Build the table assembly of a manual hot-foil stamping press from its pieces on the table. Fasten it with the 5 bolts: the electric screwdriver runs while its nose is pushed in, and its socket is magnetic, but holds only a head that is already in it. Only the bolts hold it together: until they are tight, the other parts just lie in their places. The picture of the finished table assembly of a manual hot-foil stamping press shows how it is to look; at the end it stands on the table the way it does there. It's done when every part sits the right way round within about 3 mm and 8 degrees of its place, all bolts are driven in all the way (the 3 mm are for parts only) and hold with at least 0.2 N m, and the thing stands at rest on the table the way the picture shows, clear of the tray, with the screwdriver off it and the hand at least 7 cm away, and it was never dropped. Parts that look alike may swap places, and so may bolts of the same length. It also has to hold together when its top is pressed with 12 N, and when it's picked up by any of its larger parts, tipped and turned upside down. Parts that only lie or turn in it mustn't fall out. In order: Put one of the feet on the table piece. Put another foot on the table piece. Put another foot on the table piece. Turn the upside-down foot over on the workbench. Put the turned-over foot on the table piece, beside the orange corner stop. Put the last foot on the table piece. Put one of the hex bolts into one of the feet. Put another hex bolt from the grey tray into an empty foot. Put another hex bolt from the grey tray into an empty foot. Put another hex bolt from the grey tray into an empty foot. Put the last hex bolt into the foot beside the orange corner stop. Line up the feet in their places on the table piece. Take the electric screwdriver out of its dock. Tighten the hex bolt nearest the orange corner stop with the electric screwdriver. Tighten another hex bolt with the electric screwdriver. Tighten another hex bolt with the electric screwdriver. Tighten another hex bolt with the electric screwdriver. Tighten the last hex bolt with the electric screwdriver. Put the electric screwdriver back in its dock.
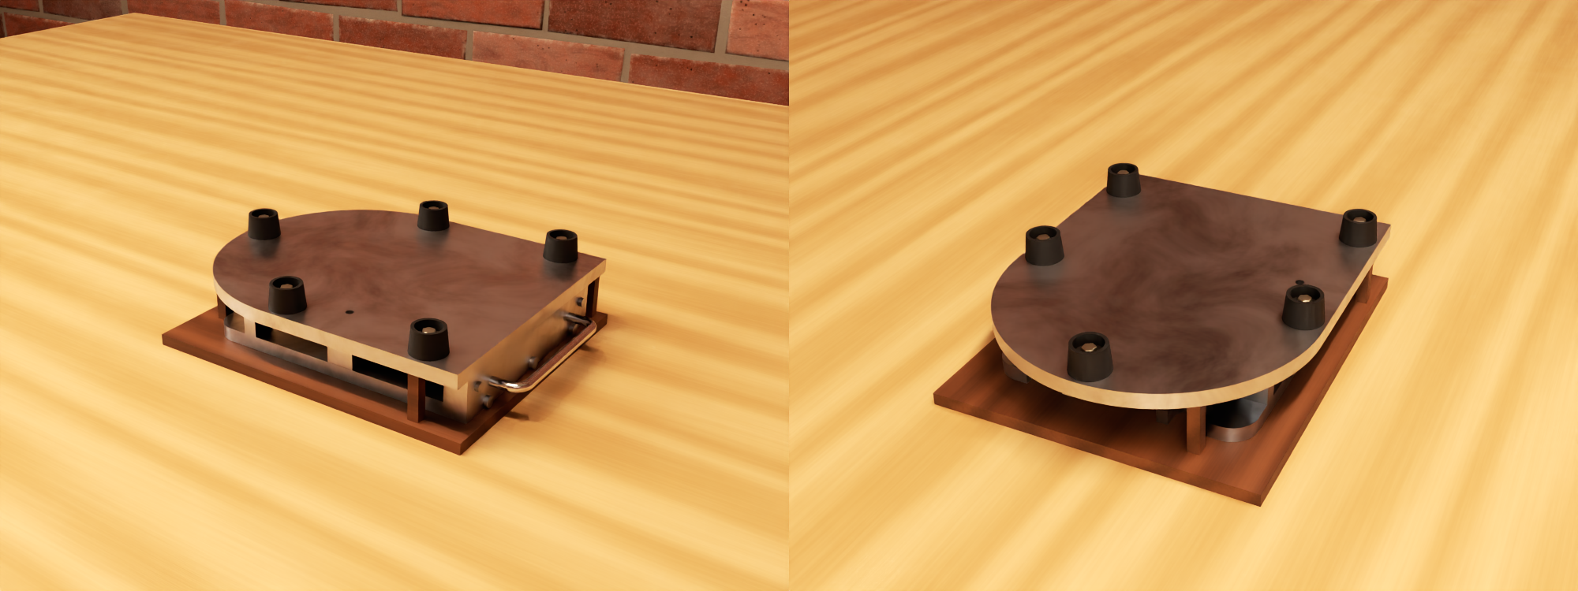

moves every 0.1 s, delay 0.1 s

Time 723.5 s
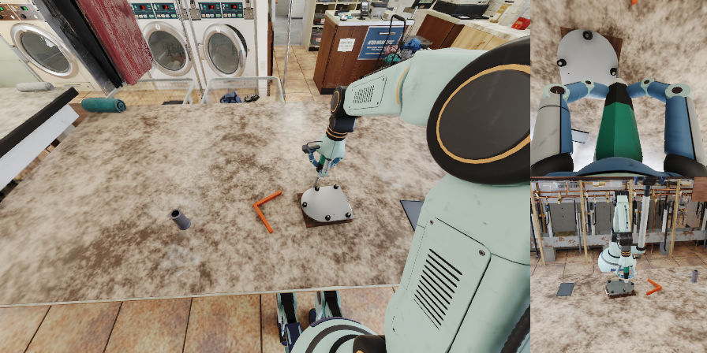C551 R551621359496600498523503597029t500477632i519509632m481512632e553519282

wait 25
Ri474487478
hold
hold
hold
hold
R500498501
R499496502
R499491501
R500487500
R501486498
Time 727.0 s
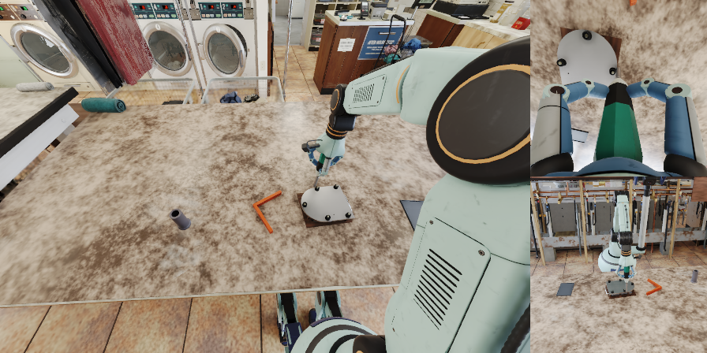C551 R551619359496600498523503597029t500477632i519509632m481512632e552519281

R501488497
R502492495
R503496493
R502499493m523486480
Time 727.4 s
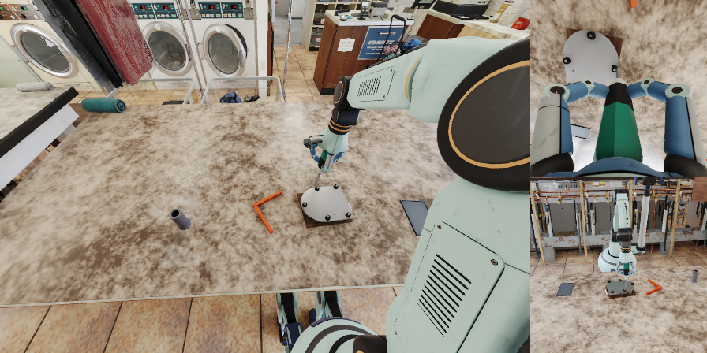C551 R552615358496600498523503597029t500477632i519509632m481512632e553517278

R501499496
R501499498
hold
hold
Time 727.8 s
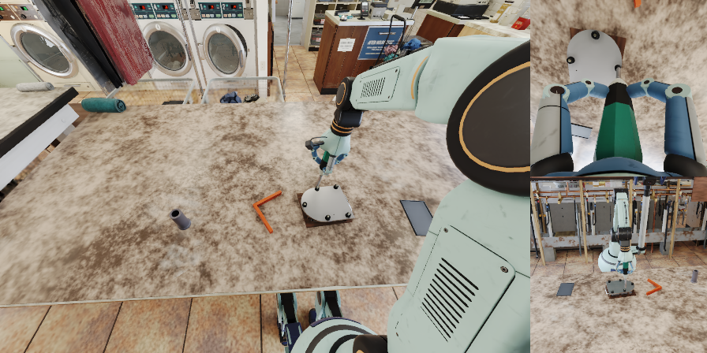C551 R552615356496600498523503597029t500477632i519509632m481512632e553517278

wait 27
Rm524487480
hold
hold
hold
hold
hold
hold
hold
hold
hold
hold
hold
hold
hold
hold
hold
hold
hold
hold
hold
hold
hold
R500501501500500499500
R501503501
R502504501
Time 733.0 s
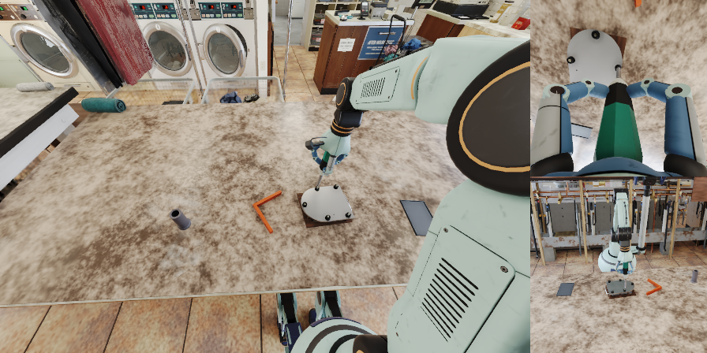C551 R552616356497600497523503597029t500477632i519509632m481512632e553517278

R502503500
hold
R500501499
R500501500
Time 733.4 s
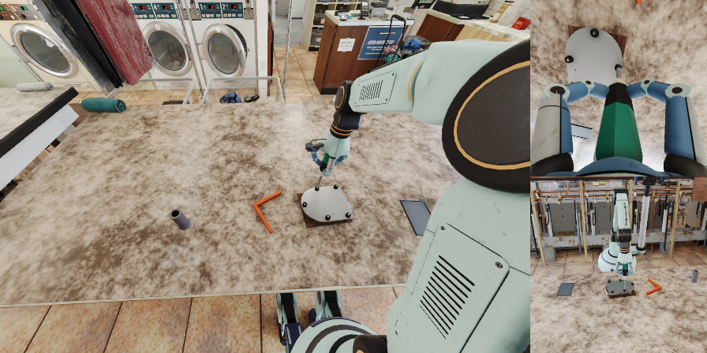C551 R553617356497600497523503597029t500477632i519509632m481512632e553517279

R500501500
R500501500
hold
hold
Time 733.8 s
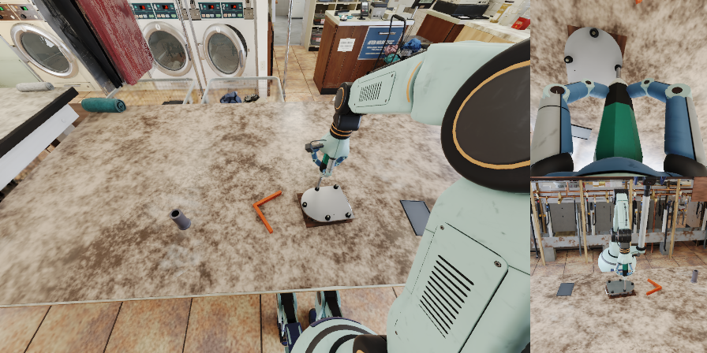C551 R553618356497600498523503597029t500477632i519509632m481512631e553517279

hold
R500500499
hold
R500500499
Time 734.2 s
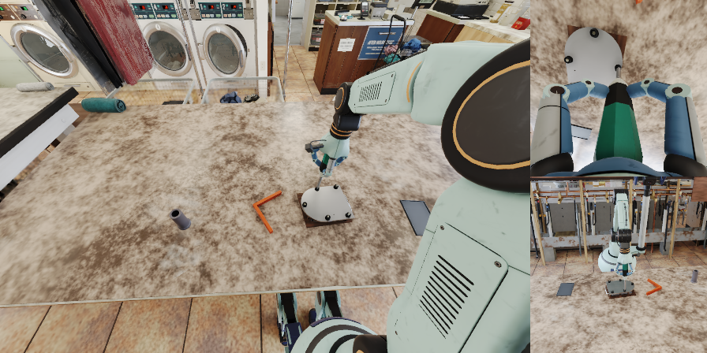C551 R553618356497600498523503597029t500477632i519509632m481512632e553517279

R500500499
hold
hold
hold
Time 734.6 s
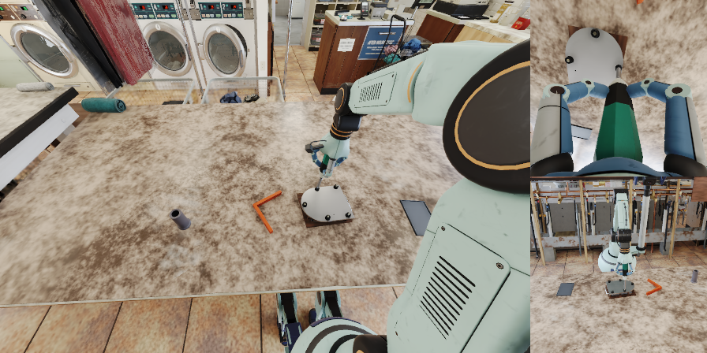C551 R553618356497600498523503597029t500477632i519509632m481512632e553517279

R500500500
hold
hold
hold
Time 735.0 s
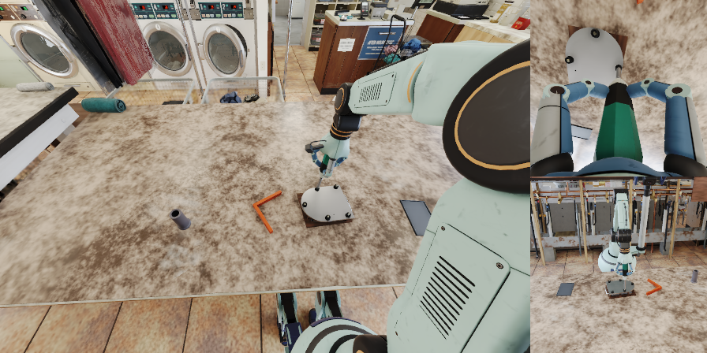C551 R553618356497600497523503597029t500477632i519509632m481512631e553517279

hold
hold
hold
hold
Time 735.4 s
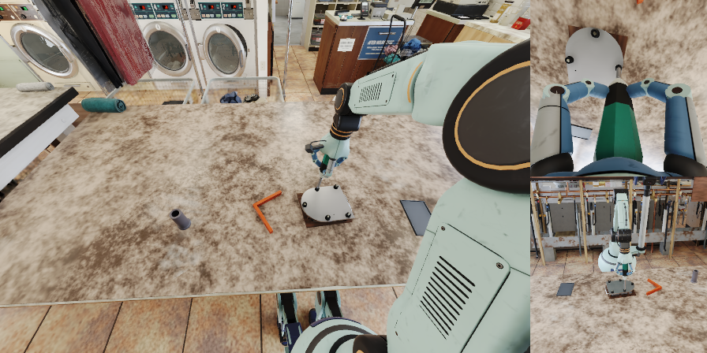C551 R553618356497600497523503597029t500477632i519509632m481512632e553517279

hold
hold
hold
hold
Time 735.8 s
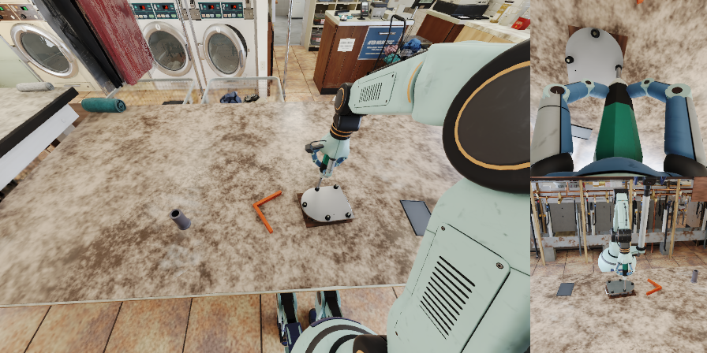C551 R553618356497600498523503597029t500477632i519509632m481512631e553517279

hold
hold
hold
hold
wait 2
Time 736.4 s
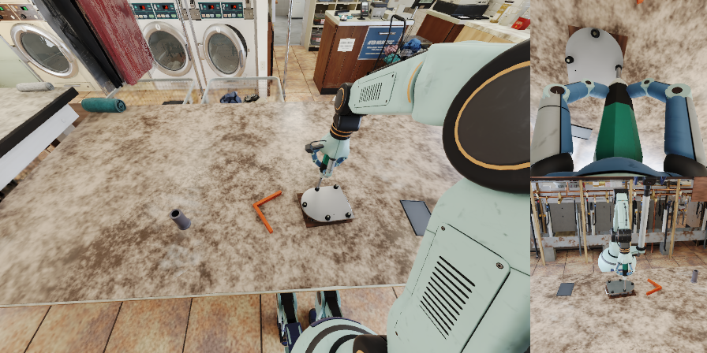C551 R553618356497600498523503597029t500477632i519509632m481512631e553517279

hold
hold
hold
hold
hold
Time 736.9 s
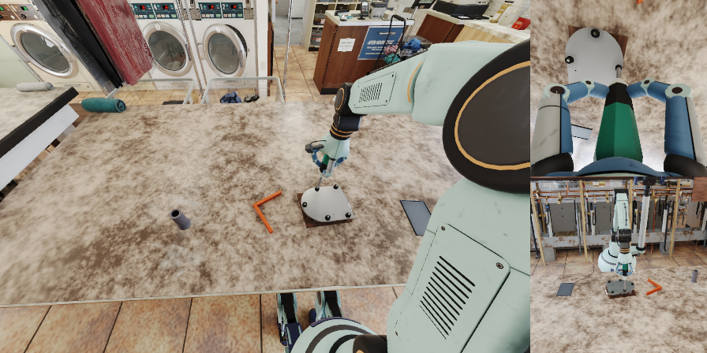C551 R553618356497600498523503597029t500477632i519509632m481512631e553517279

hold
hold
hold
Rm524486480
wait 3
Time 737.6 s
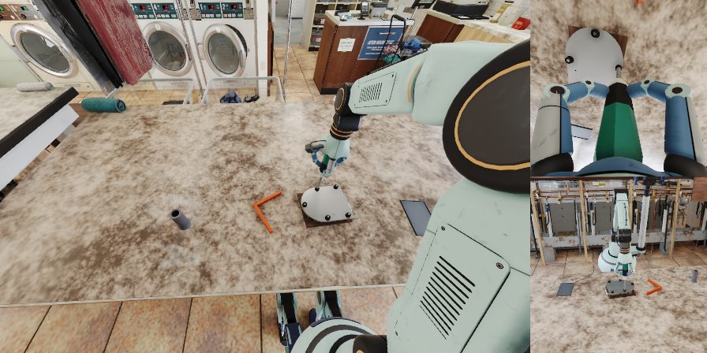C551 R553618356497600498523503597029t500477632i519509632m481512632e553517279

hold
hold
hold
hold
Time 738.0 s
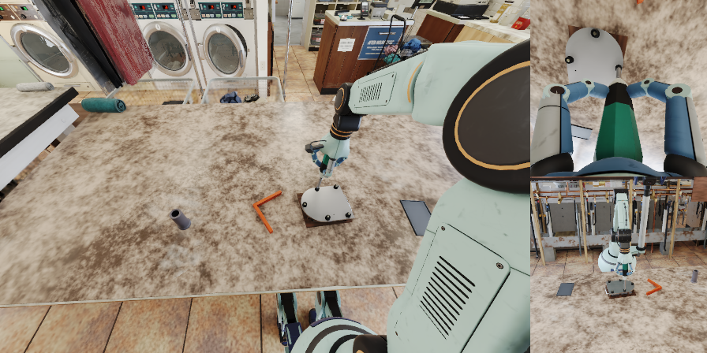C551 R553618356497600498523503597029t500477632i519509632m481512632e553517279

hold
hold
hold
hold
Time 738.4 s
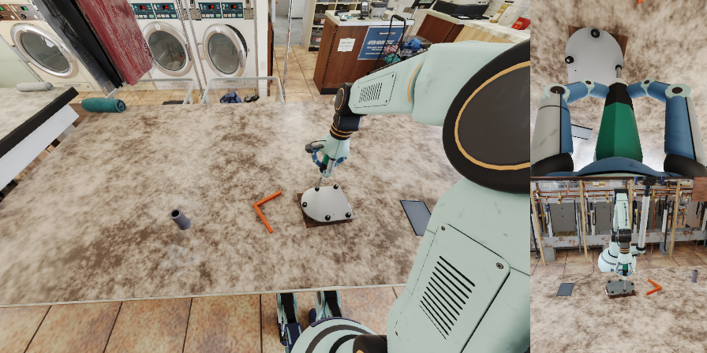C551 R553618356497600498523503597029t500477632i519509632m481512632e553517279

hold
hold
hold
hold
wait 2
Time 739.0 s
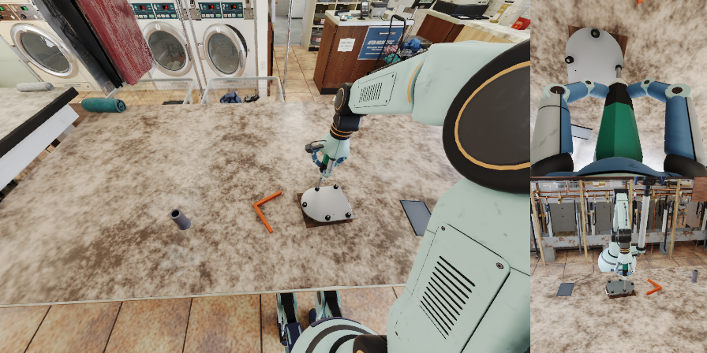C551 R553618356497600498523503597029t500477632i519509632m481512632e553517279

hold
hold
hold
hold
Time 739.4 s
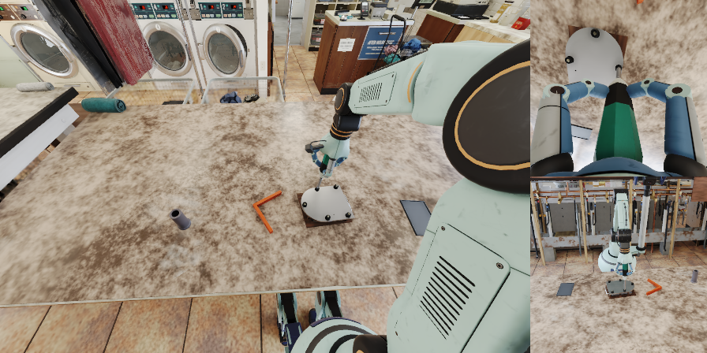C551 R553618356497600498523503597029t500477632i519509632m481512632e553517279

hold
R500501500
R501502501
R501503501
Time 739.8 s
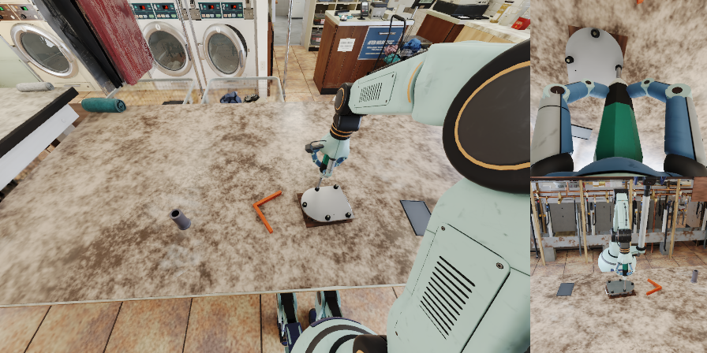C551 R553618356497600498523503597029t500477632i519509632m481512631e553517279

R501504500
hold
R500504500
hold
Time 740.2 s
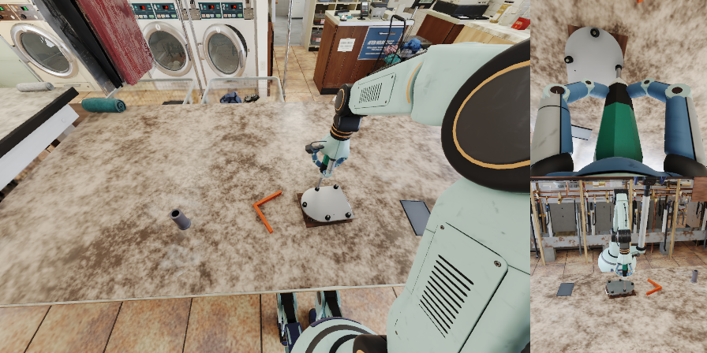C551 R553619356497600497523503597029t500477632i519509632m481512631e553517279

hold
hold
hold
hold
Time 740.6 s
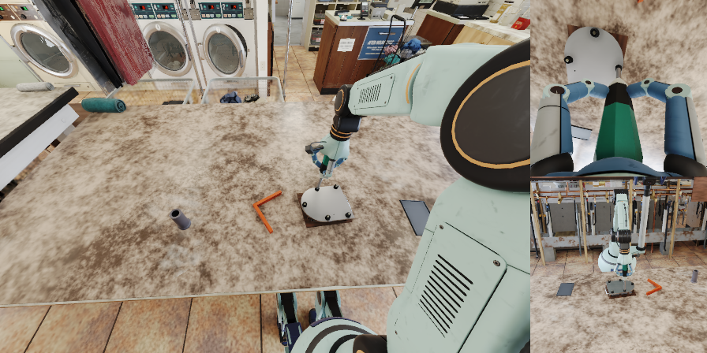C551 R553619356497600497523503597029t500477632i519509632m481512631e553517279

hold
hold
hold
hold
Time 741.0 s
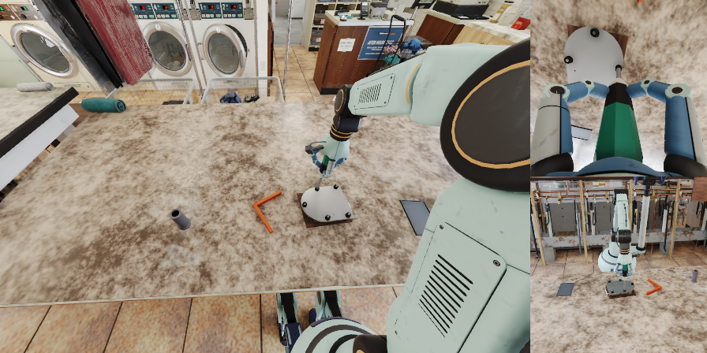C551 R553619356497600497523503597029t500477632i519509632m481512631e553517279

hold
hold
hold
hold
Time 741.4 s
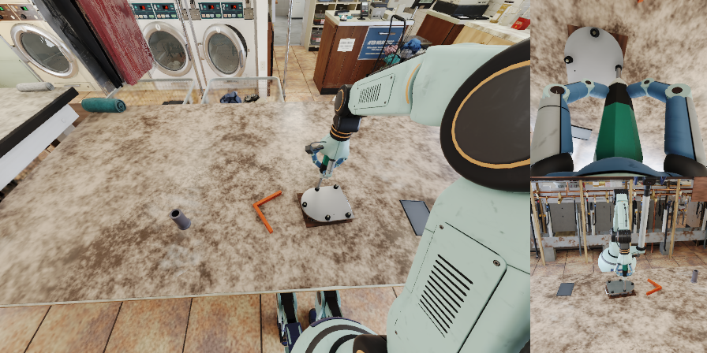C551 R553619356497600497523503597029t500477632i519509632m481512631e553517279

hold
hold
R500503500
hold
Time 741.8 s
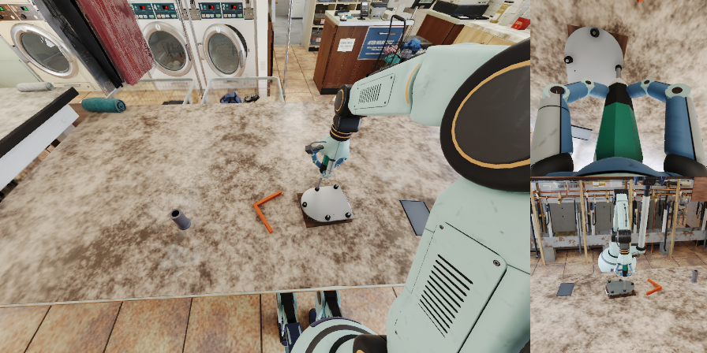C551 R553619356497600497523503597029t500477632i519509632m481512631e553517279

R500503500
hold
hold
hold
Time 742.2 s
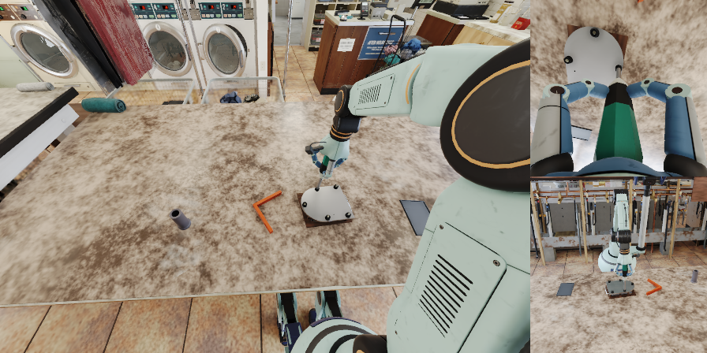C551 R553619356497600497523503597029t500477632i519509632m481512631e553517279

hold
hold
hold
hold
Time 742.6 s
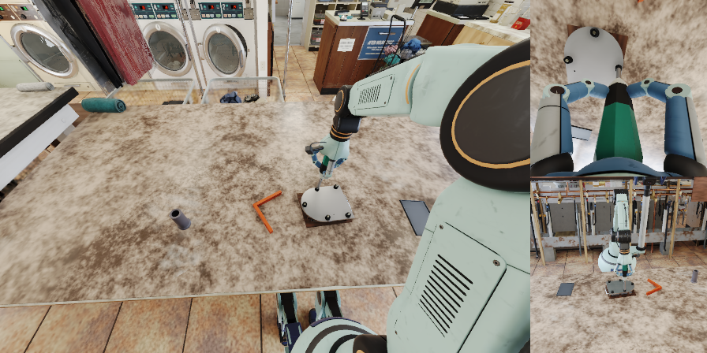C551 R553619356497600497523503597029t500477632i519509632m481512631e553517279

hold
hold
hold
hold
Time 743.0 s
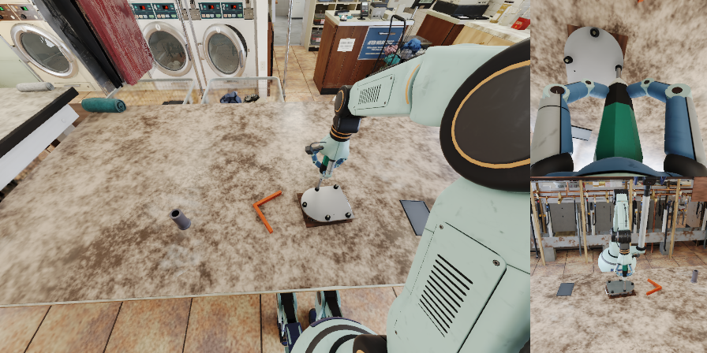C551 R553619356497600497523503597029t500477632i519509632m481512631e553517279

R500504500i474486478
R500507500
R500509501
R500510501
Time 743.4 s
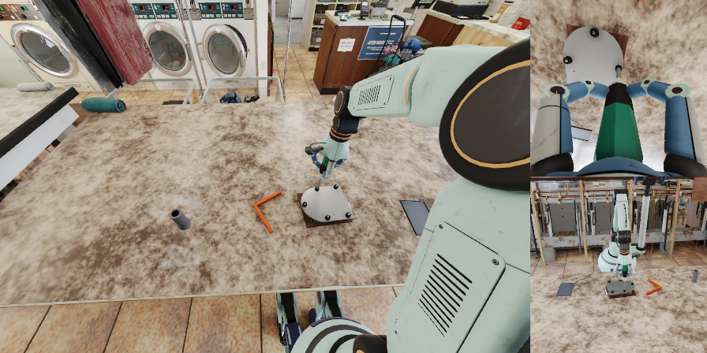C551 R553620356497600498523503597029t500477632i519509632m481512631e553518280

R500513500
R500516500i474487479m523486481
R500516500
R500516500
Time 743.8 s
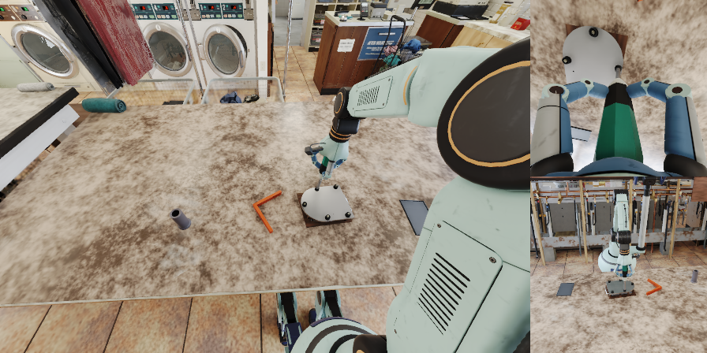C551 R553620356497600498523503597029t500476631i519509632m481512631e553518281

hold
hold
hold
hold
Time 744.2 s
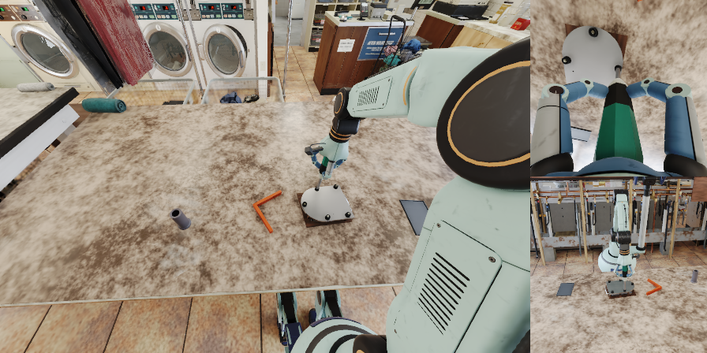C551 R553621357497600498523503597029t500476631i519509632m481512631e553518281

hold
hold
hold
hold
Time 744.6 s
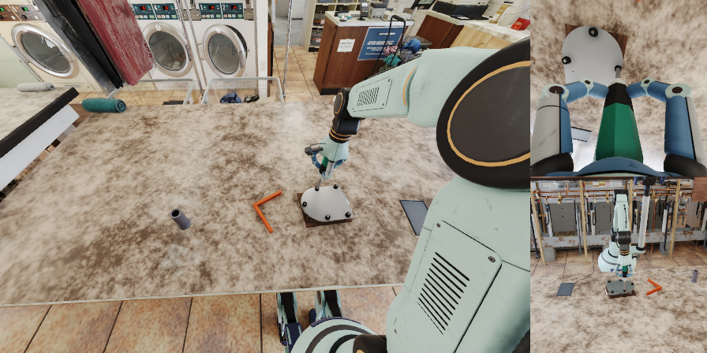C551 R553621357497600498523503597029t500476631i519509632m481512631e553518281

hold
hold
hold
hold
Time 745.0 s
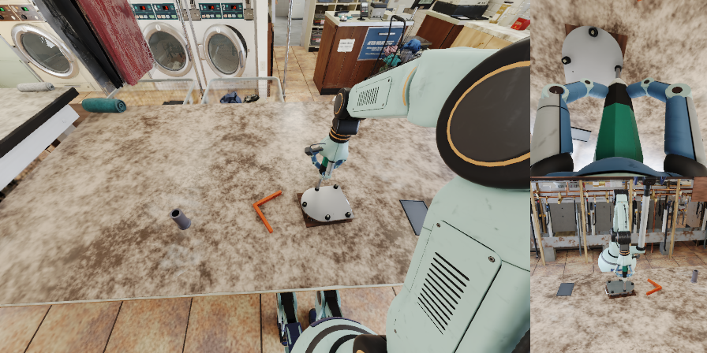C551 R553621356497600498523503597029t500476631i519509632m481512631e553518281

hold
hold
hold
hold
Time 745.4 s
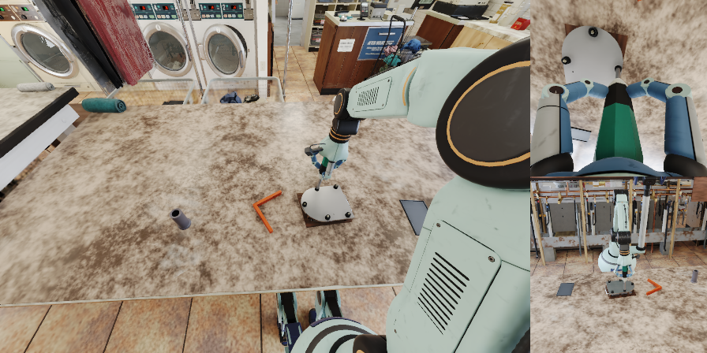C551 R553621356497600498523503597029t500476631i519509632m481512631e553518281

hold
hold
hold
hold
